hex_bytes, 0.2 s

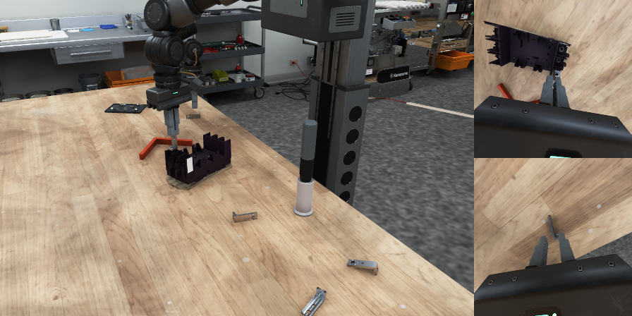R -164 481 1439, 0 100 0, -8 0 100, 22. L -170 395 962, 2 100 0, -65 1 -76, 4. Base. Camera 540, 0 44 90, 100 1 0

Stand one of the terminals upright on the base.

800800800800800800CBF7F7807830800800800FFF800800800
